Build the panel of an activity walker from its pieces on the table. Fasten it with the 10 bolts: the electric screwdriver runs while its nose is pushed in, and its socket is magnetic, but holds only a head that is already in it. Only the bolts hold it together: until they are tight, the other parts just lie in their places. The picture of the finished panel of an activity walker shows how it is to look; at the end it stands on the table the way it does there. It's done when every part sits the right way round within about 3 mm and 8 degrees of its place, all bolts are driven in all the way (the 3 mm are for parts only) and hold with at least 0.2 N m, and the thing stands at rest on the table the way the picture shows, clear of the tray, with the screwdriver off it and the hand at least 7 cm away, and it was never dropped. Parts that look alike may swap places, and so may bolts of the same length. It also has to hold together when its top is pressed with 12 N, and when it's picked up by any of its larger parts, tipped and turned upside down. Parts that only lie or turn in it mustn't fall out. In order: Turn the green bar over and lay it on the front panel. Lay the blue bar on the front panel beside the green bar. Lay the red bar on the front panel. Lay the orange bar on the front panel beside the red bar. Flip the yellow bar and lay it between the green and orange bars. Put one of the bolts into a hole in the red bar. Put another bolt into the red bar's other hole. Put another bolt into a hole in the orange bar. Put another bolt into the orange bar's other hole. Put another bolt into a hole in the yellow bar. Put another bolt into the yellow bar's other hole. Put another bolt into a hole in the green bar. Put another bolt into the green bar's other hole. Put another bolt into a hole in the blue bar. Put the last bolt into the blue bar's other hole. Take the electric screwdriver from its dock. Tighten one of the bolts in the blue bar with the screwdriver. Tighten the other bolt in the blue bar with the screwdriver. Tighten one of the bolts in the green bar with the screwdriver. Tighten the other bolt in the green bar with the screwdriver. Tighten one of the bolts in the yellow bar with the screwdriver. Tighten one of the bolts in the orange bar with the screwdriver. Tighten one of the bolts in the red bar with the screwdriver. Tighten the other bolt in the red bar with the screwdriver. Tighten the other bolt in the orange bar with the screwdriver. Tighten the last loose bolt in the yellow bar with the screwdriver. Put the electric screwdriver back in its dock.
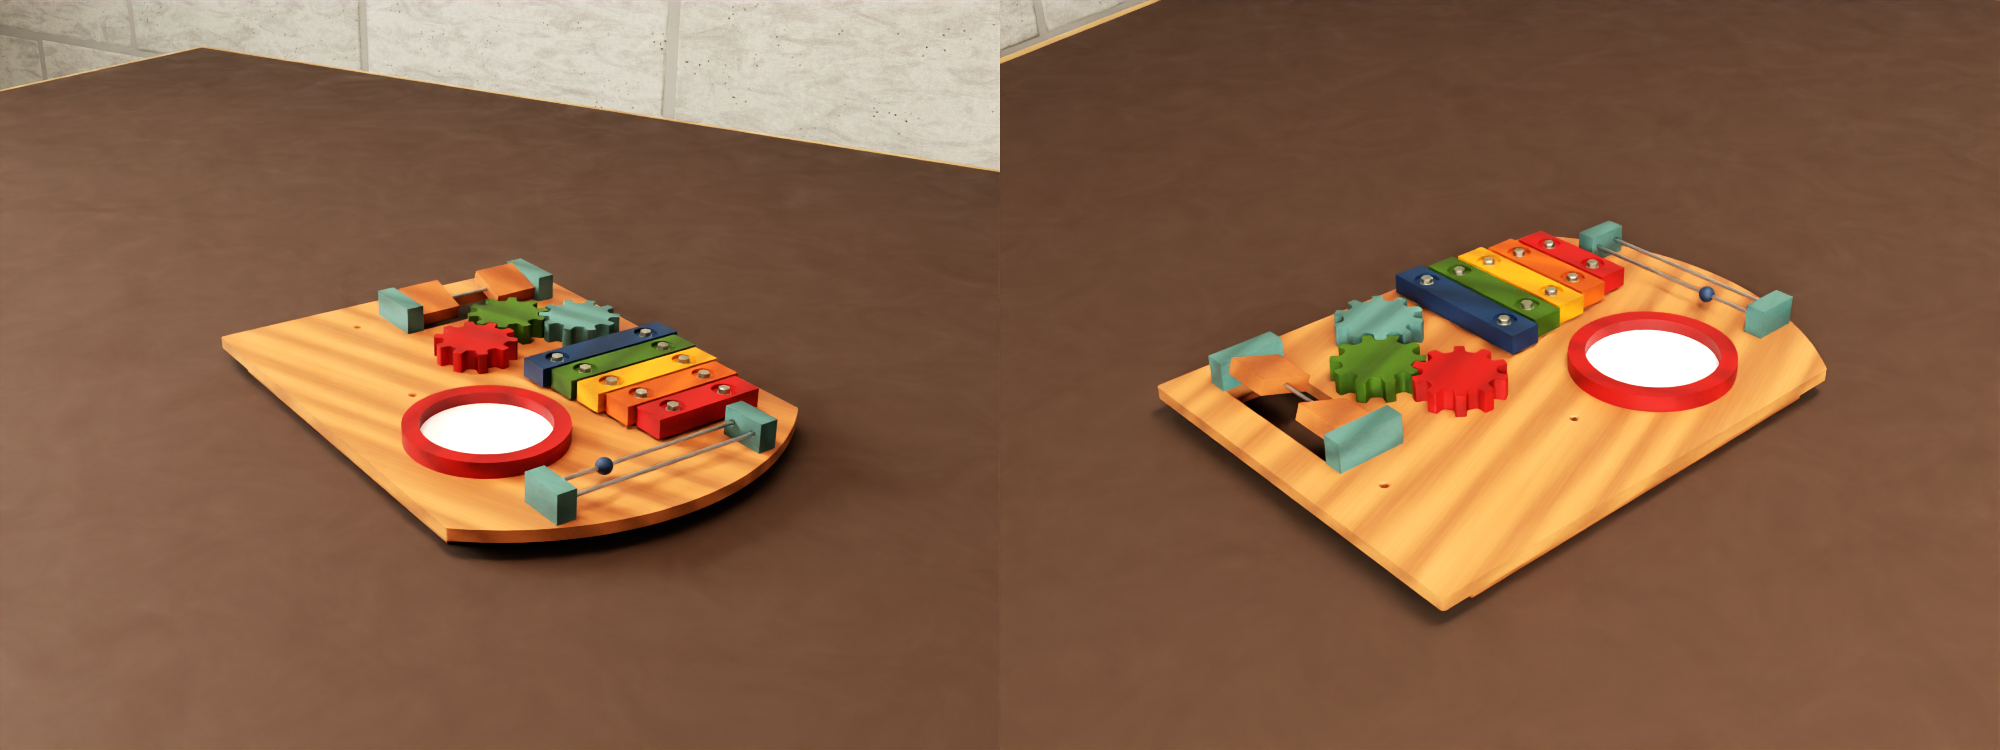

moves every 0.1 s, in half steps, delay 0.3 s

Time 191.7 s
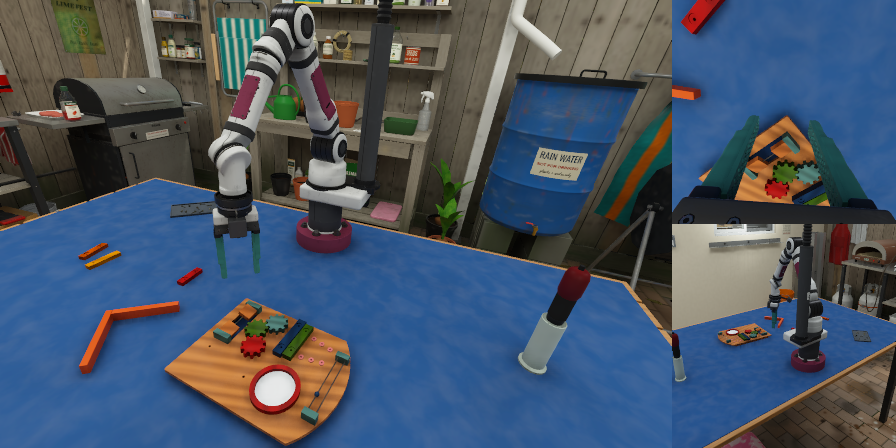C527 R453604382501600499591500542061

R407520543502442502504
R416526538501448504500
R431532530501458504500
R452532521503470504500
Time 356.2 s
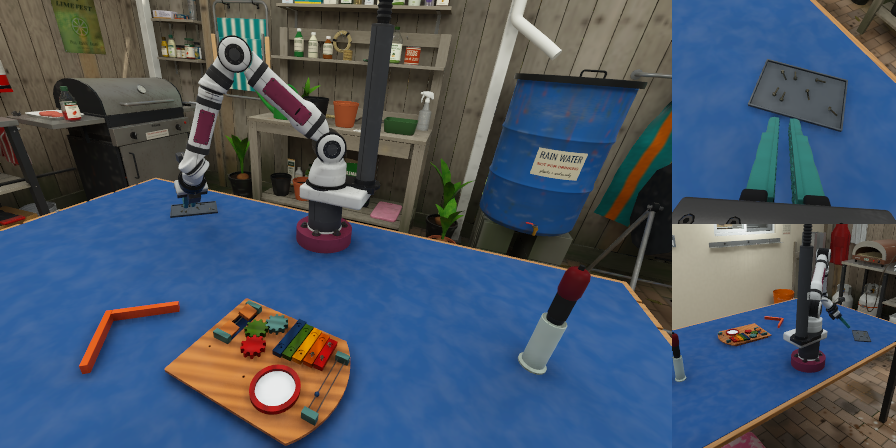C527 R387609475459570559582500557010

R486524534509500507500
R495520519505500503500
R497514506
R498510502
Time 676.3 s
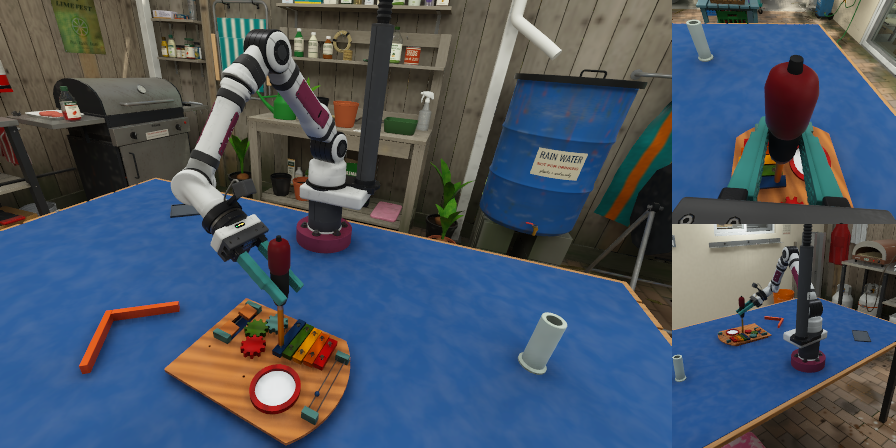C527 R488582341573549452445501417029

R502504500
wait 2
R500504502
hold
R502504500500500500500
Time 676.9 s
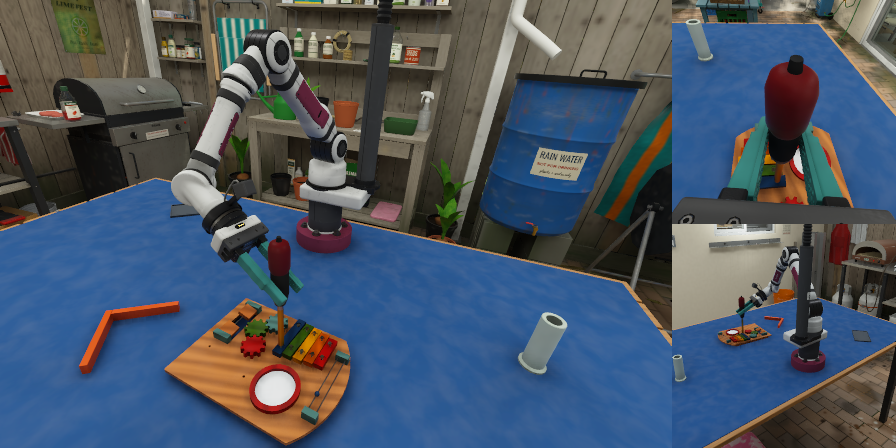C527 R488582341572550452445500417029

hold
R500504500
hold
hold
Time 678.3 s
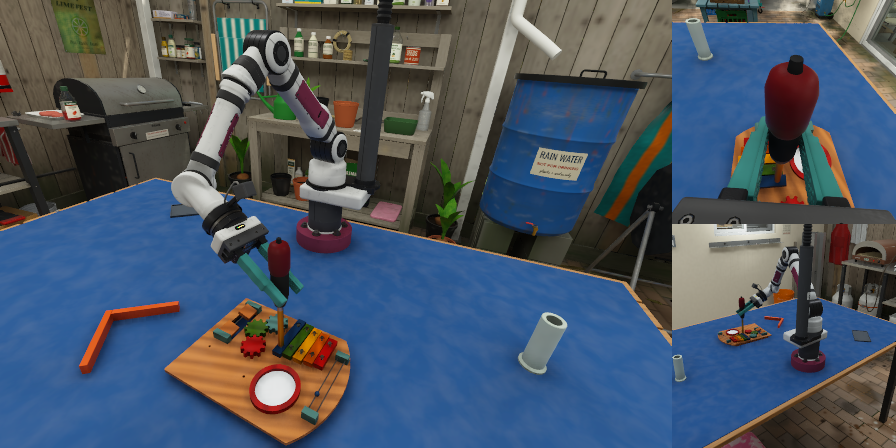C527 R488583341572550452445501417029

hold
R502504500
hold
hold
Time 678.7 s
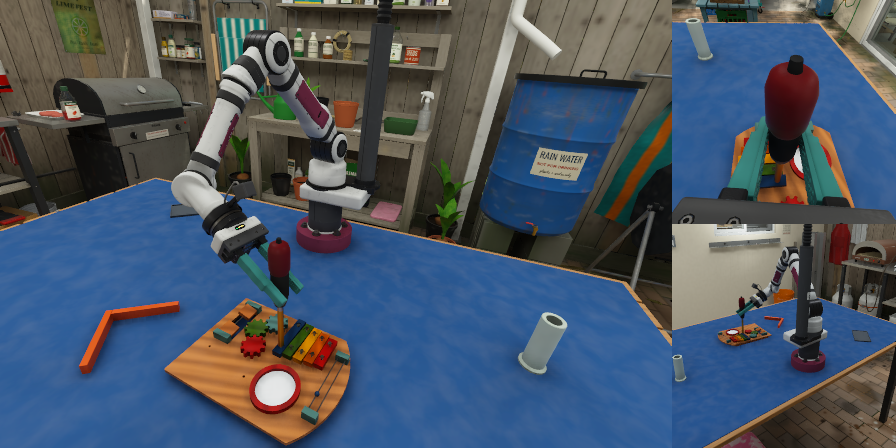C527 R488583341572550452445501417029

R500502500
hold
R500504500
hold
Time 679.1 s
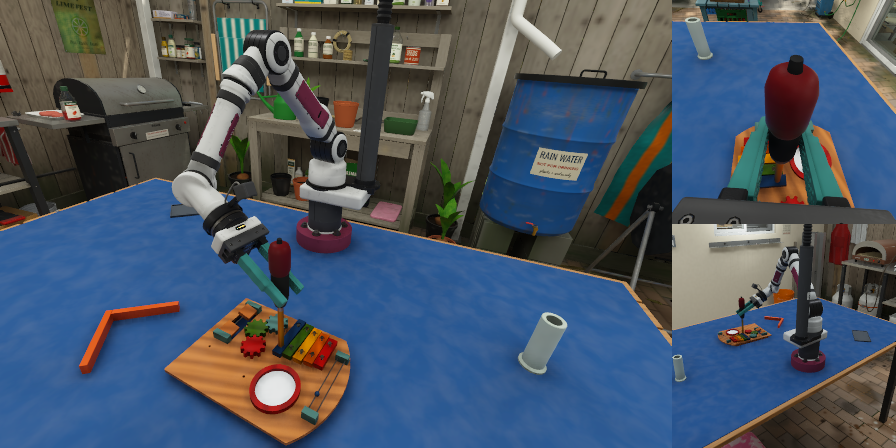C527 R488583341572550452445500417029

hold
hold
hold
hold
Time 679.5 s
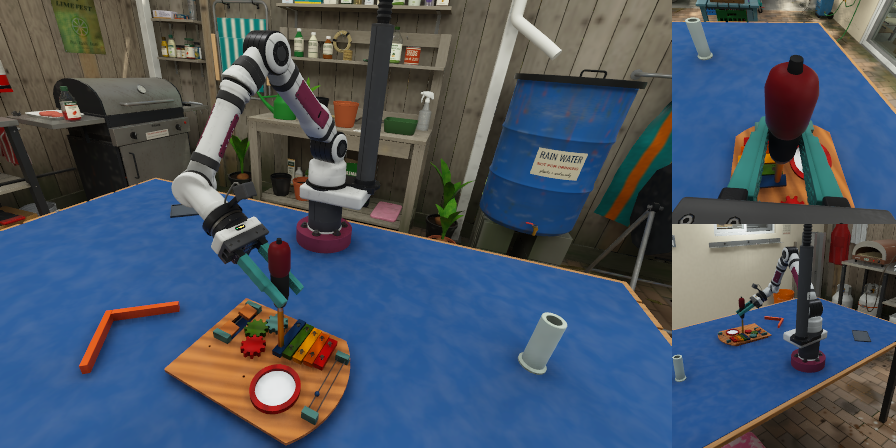C527 R488583341572550452445501417029

R500504500
hold
hold
hold
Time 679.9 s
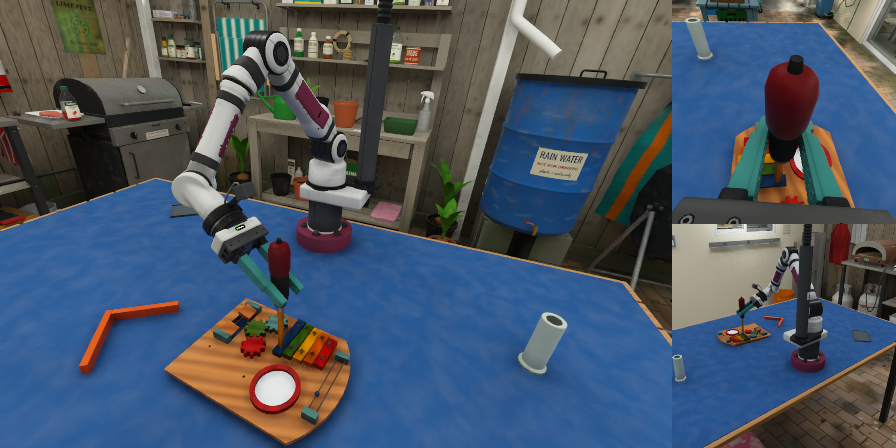C527 R488583341572550452445501417029

hold
hold
hold
hold
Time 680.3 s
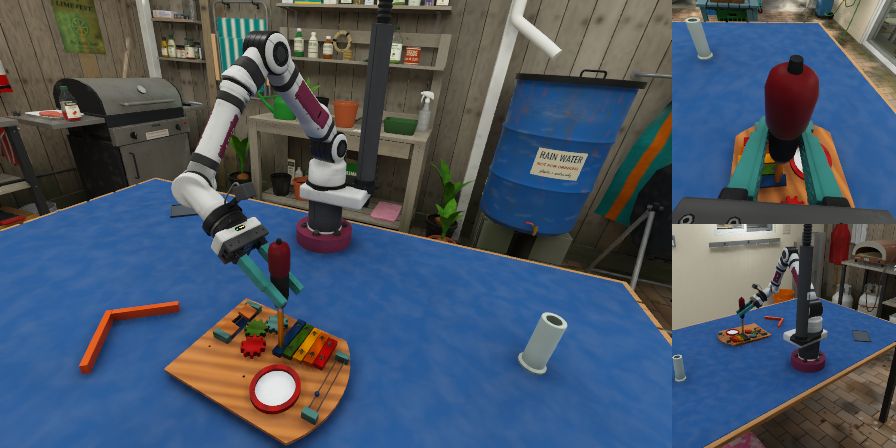C527 R488583341572550452445501417029

hold
hold
hold
hold
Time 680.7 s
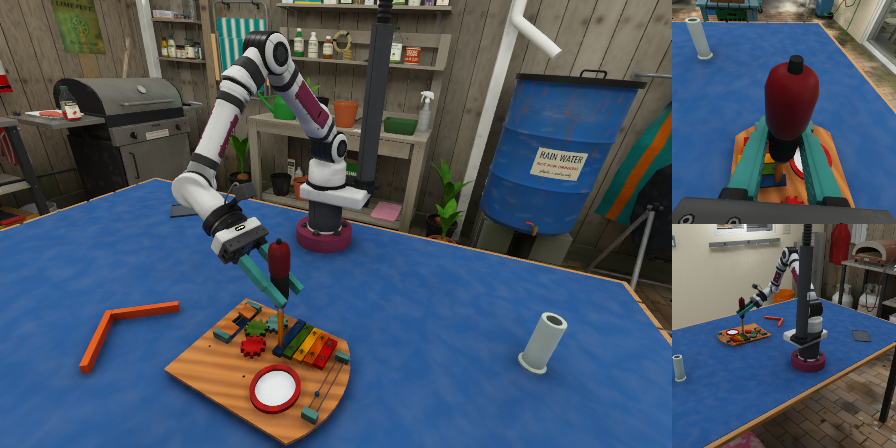C527 R488583341572550452445501417029

hold
hold
hold
hold
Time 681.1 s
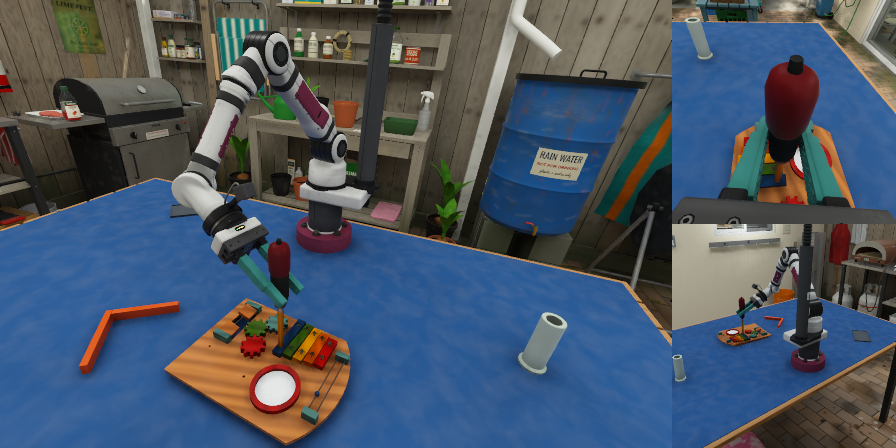C527 R488583341572550452445501417029

hold
hold
hold
R502500500
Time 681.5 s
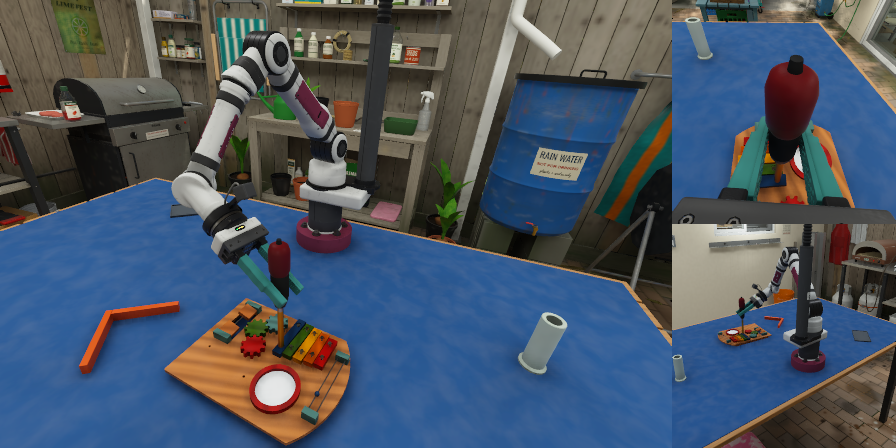C527 R488583341572550452445501417029

R502498500
R500498500
R500498500
R500496500
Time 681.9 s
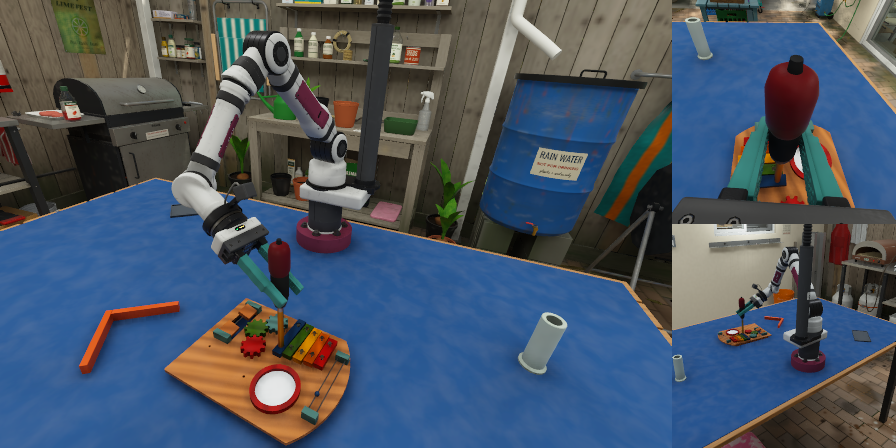C527 R488583341572550452445500417029

hold
hold
hold
hold
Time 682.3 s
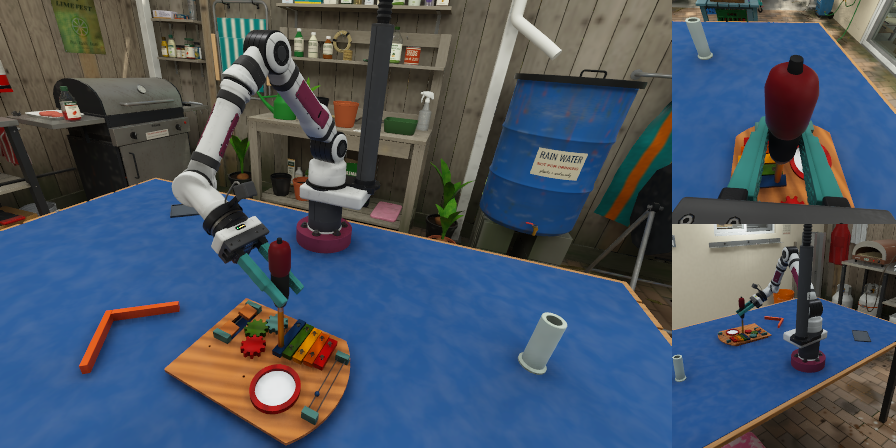C527 R488583341572550452445500417029

hold
hold
hold
hold
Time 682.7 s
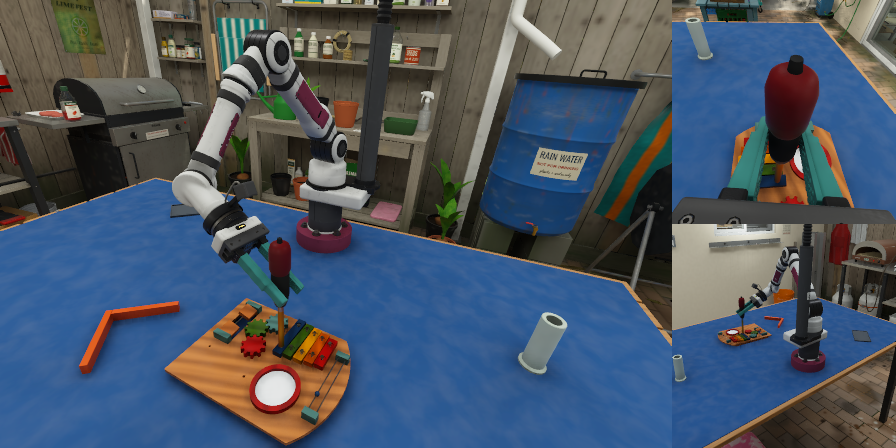C527 R488583341572550452445500417029

hold
hold
hold
hold
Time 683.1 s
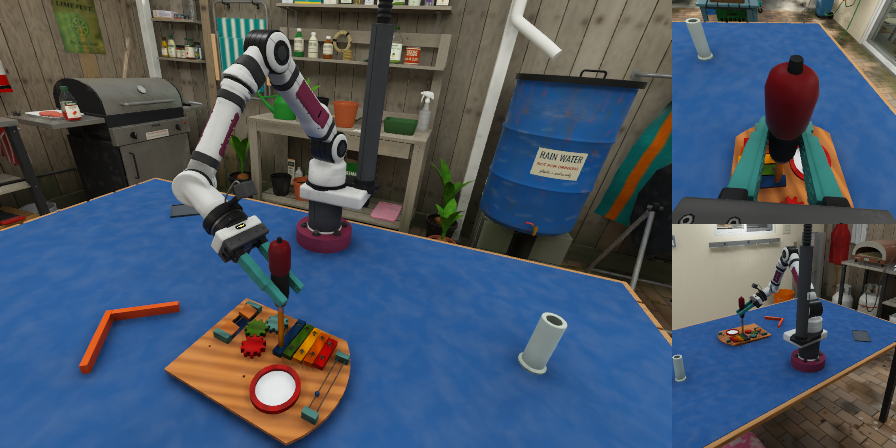C527 R488583341572550452445500417029

R500502500
R500504500
hold
R500502500
R500504500
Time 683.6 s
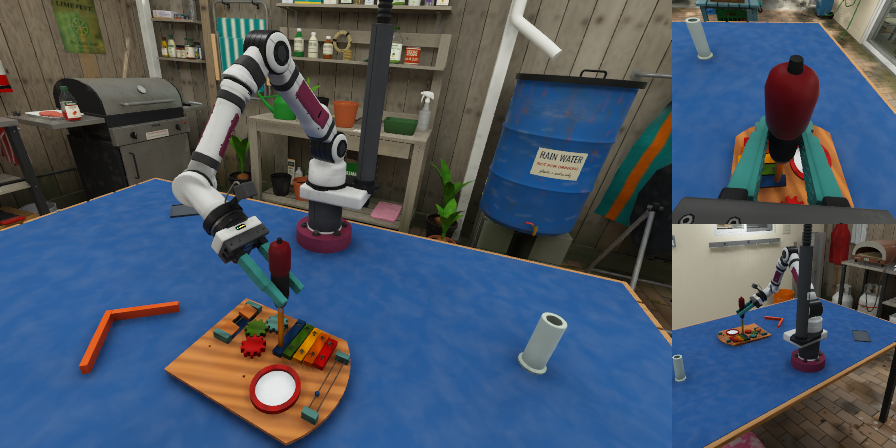C527 R488583341572550452445501417029

hold
hold
hold
R500504500
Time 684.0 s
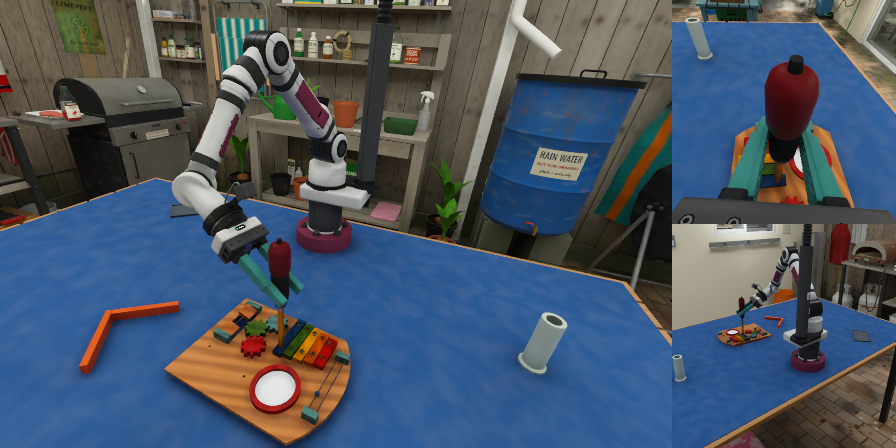C527 R488583341572550452445501417029

hold
hold
hold
hold
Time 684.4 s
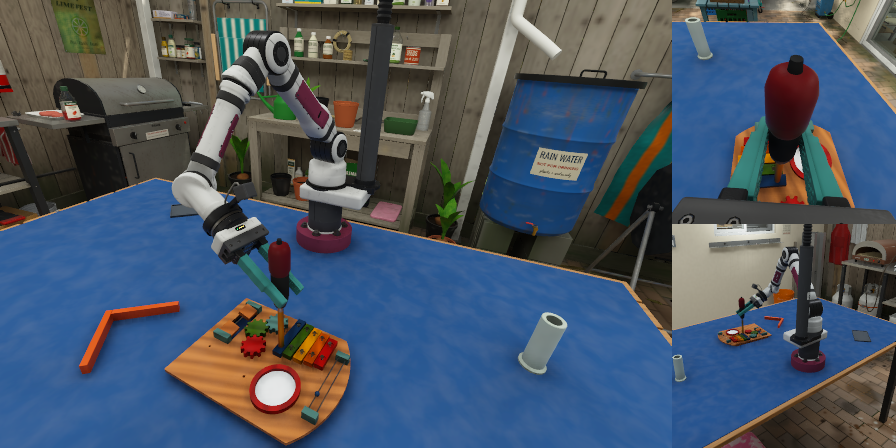C527 R488583341572550452445501417029

hold
R500504500
hold
hold
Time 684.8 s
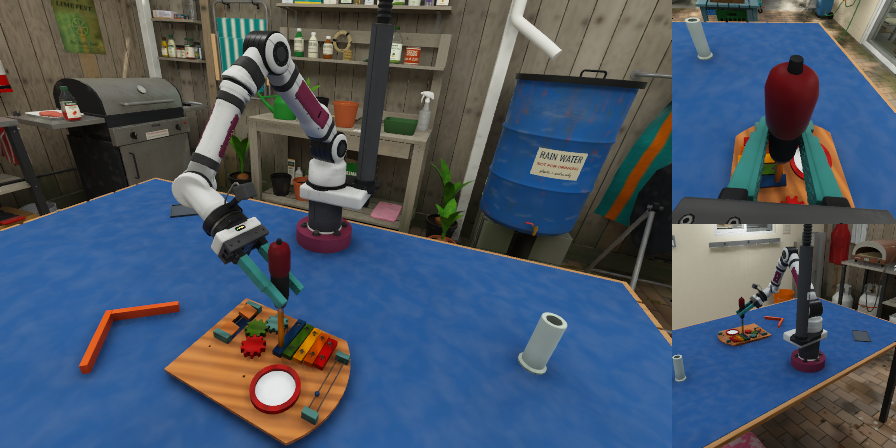C527 R488583341572550452445501417029

hold
hold
hold
hold
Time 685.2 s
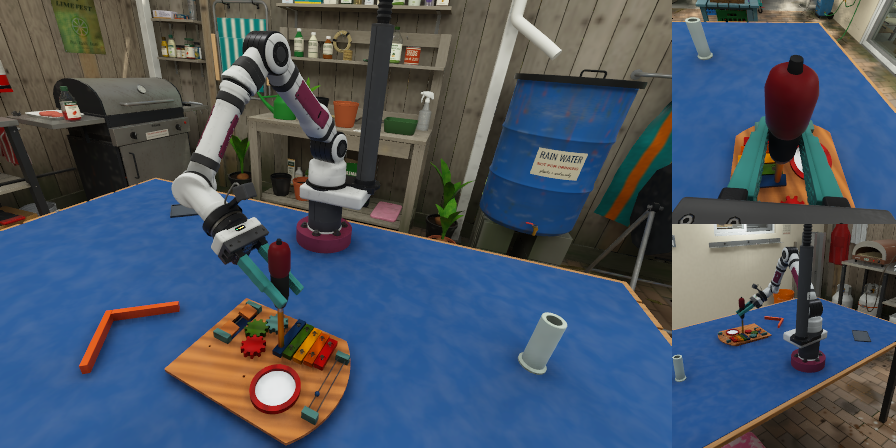C527 R488584341572550452445501417029

hold
R502504500
hold
R500504500
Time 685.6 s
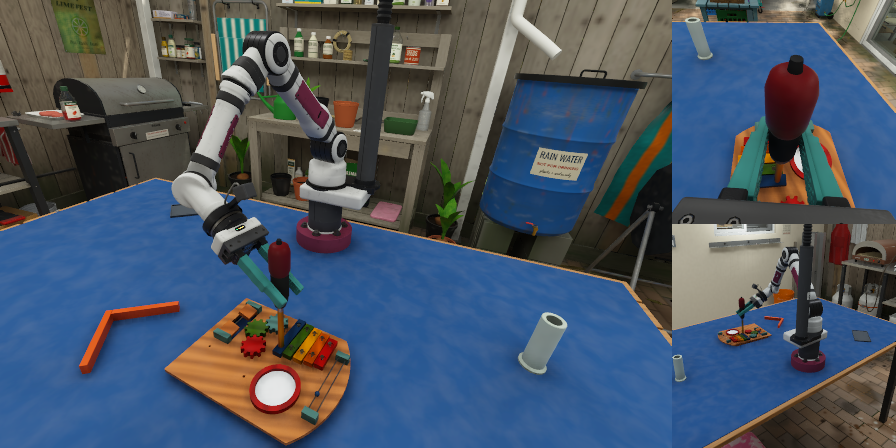C527 R488584341572550452445501417029

hold
hold
hold
hold
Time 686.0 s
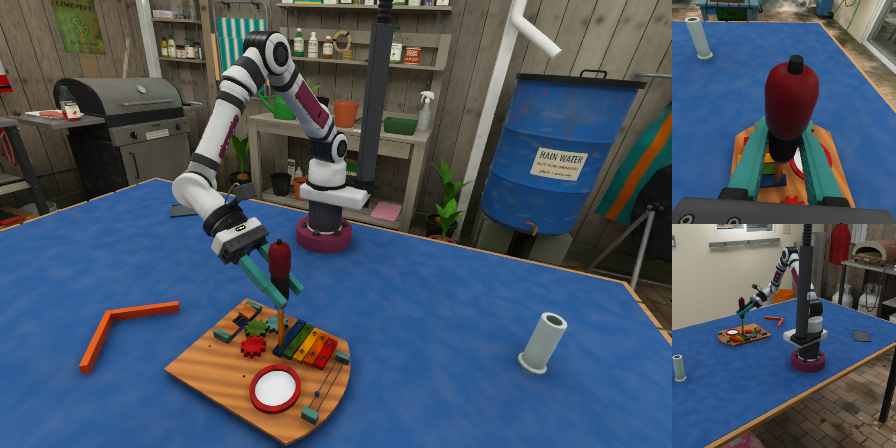C527 R488584341572550452445501417029

hold
hold
hold
hold
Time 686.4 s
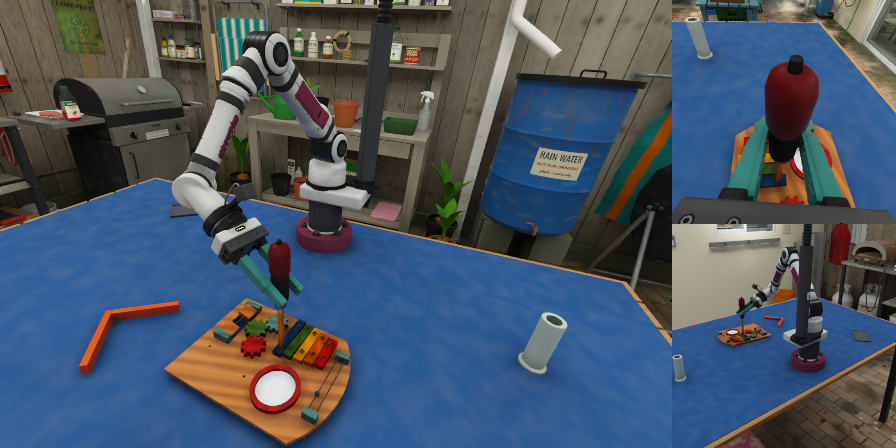C527 R488584341572550452445501417029

hold
hold
hold
hold
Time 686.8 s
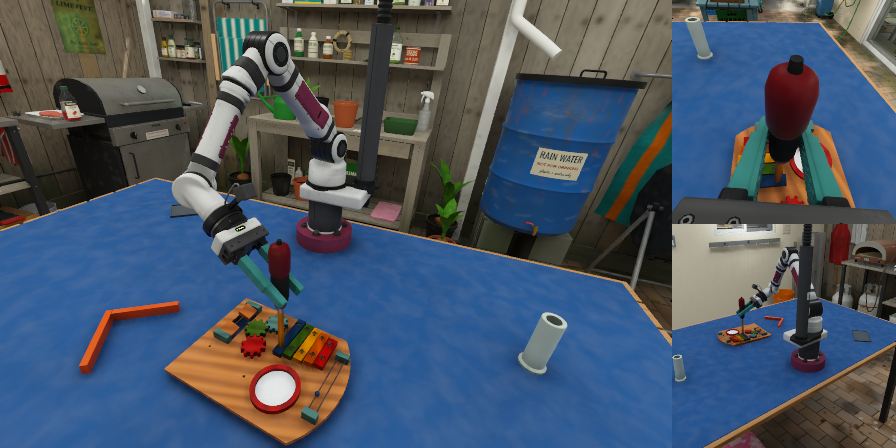C527 R488584341572550452445501417029

R500504500
hold
hold
hold
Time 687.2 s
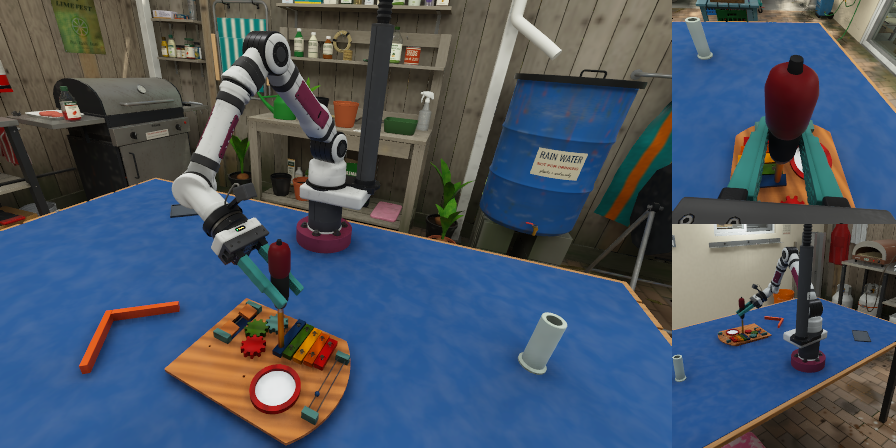C527 R488584341572550452445501417029

hold
R500504500
hold
hold
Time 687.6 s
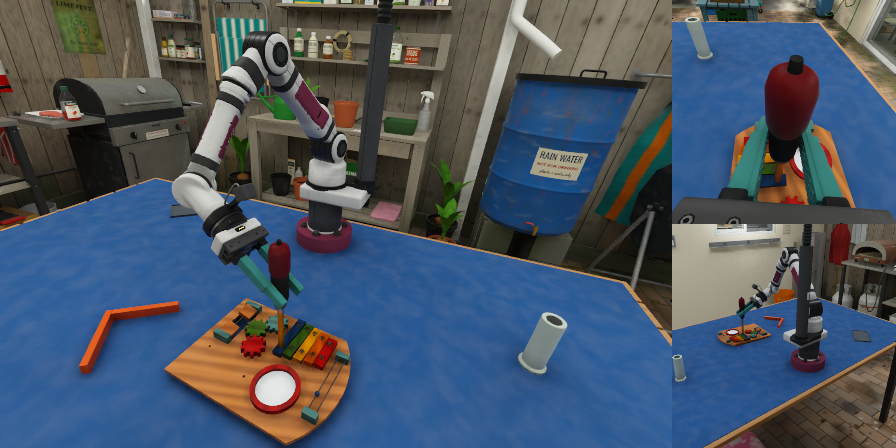C527 R488584341572550452445501417029

hold
R502506500
hold
R500502500
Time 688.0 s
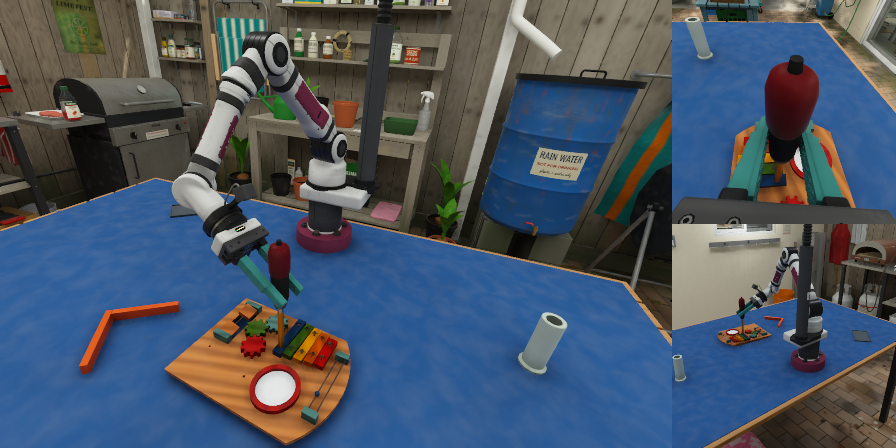C527 R488584341572550452445501417029

R500502500
hold
hold
R500504500
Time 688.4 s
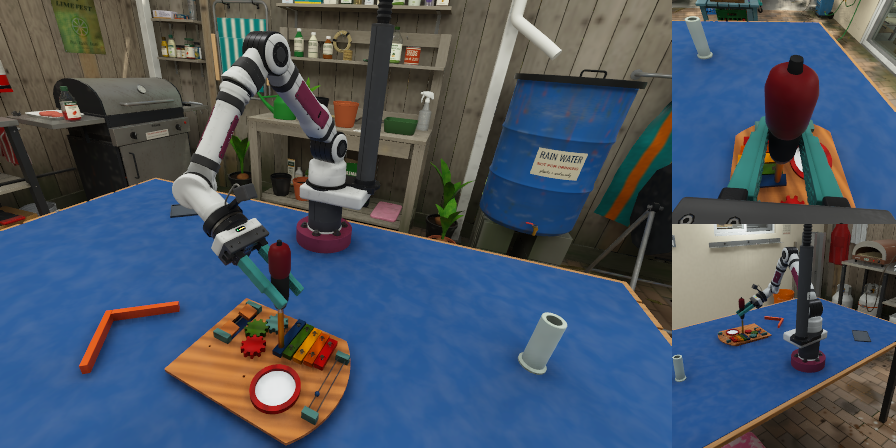C527 R488584341572550452445501417029

hold
hold
hold
R500504500
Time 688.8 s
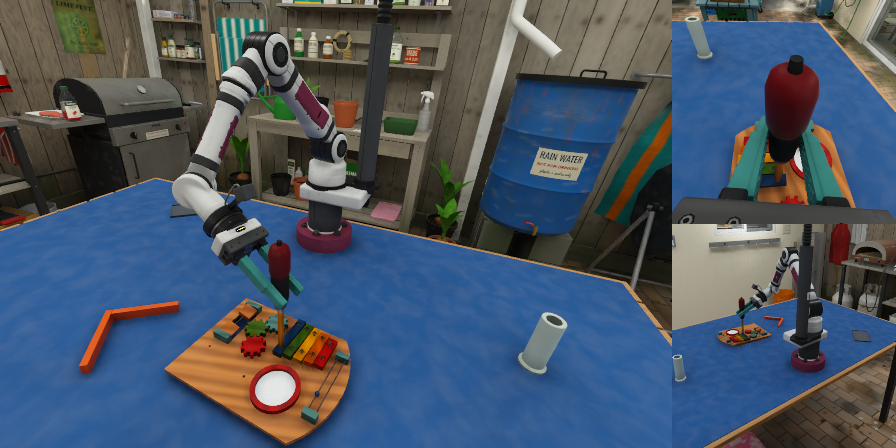C527 R488584341572550452445501417029

hold
hold
hold
hold
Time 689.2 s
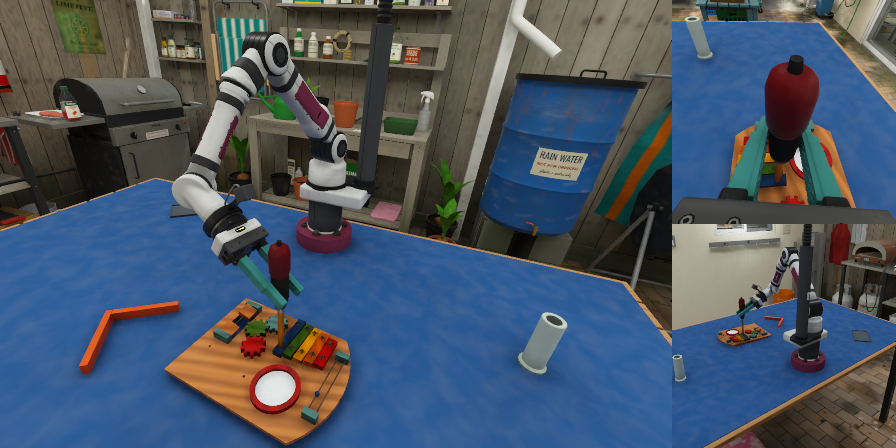C527 R488584341572550452445501417029

hold
R500504500
hold
hold
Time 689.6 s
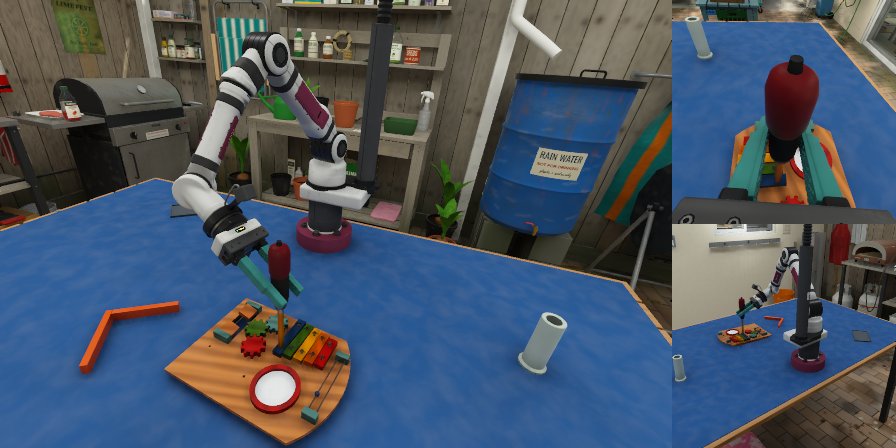C527 R488584341572550452445501417029

hold
hold
hold
R502506500
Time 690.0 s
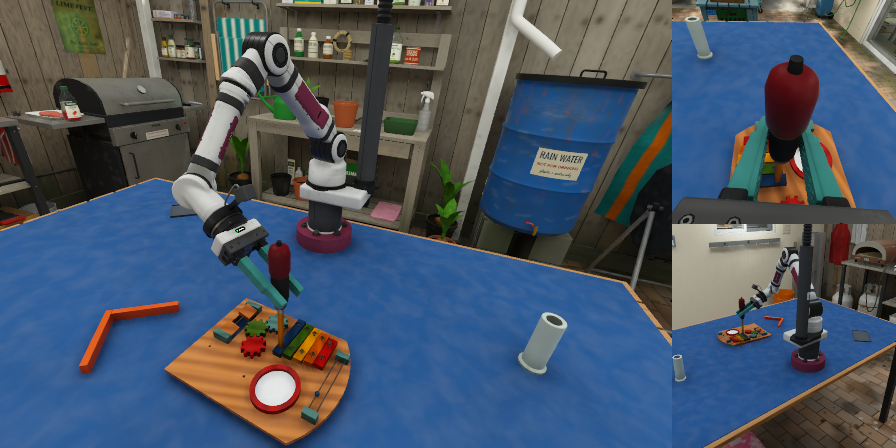C527 R488584341572550452445501417029

hold
R500504500
hold
hold
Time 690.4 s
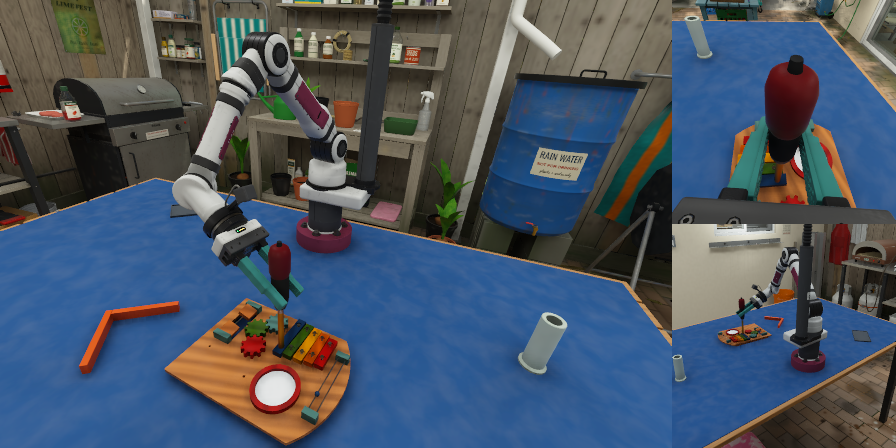C527 R488585341572550452445500417029

hold
hold
hold
R500506500
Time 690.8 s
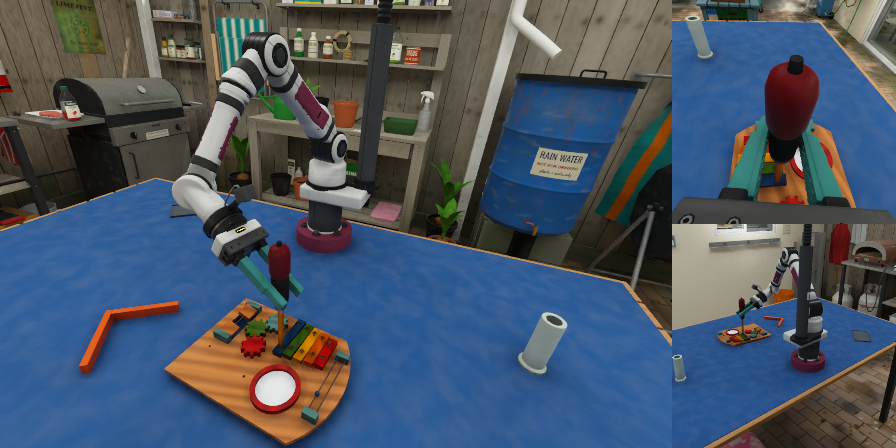C527 R488584341573550453445500416029

hold
hold
hold
hold
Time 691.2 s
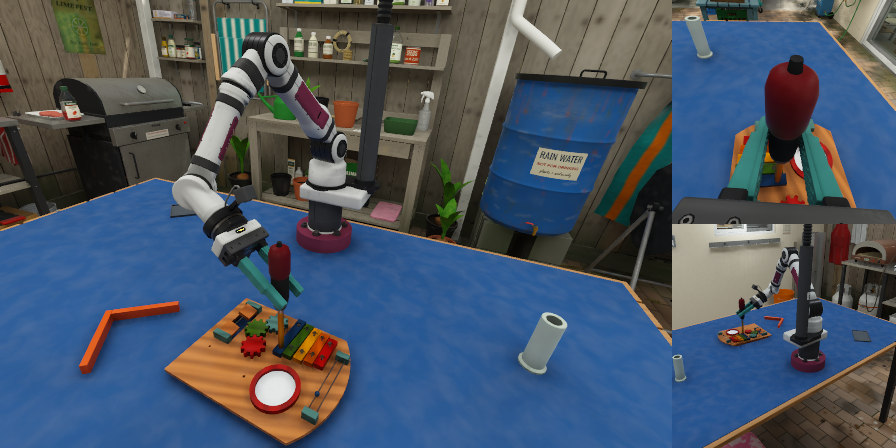C527 R488585341572550452445501417029

hold
hold
hold
R500506500
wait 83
R502504500
R502502500
R502500502498500502500
R507500507495500505500
R514500512489500512500
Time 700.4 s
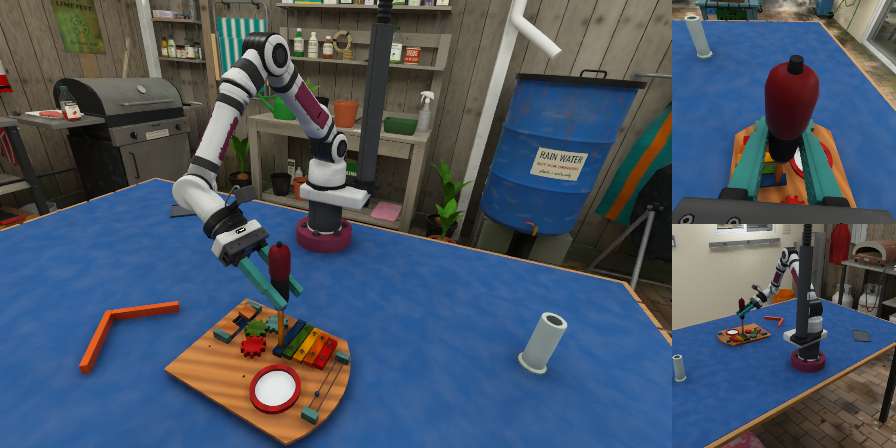C527 R488585341572550452445500417029

R521504517484500518500
R525506523481498521500
R528508525481496523500
R528510525483496523500
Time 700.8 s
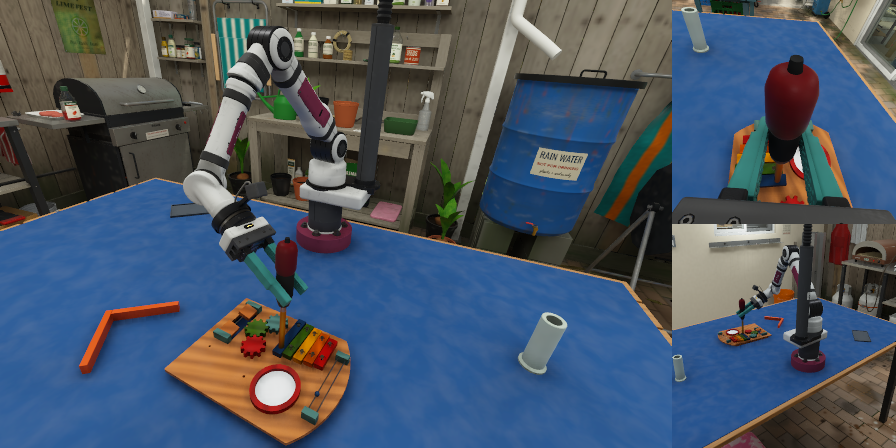C527 R490584343568551448444491418029

R527512523485498520500
R523510521488498516500
R514506516495498509500
R509500509499498504500
